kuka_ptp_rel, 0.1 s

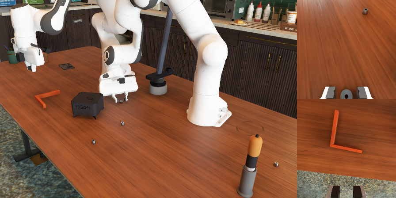R joints 7 7 2 133 0 40 1, 571 -279 952, 0 0 -100, -14 99 0, 20. L joints 47 36 25 124 -42 68 -5, 247 -15 781, 23 63 -74, 94 -34 0, 32. Camera 975 980 1368, -61 -66 -43, -74 67 1

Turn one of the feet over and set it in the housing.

L: PTP_REL {A1 0.02, A2 0.07, A3 -0.01, A4 -0.04, A5 0.01, A6 0.02, A7 0.02}
L: GRIP(25.7)
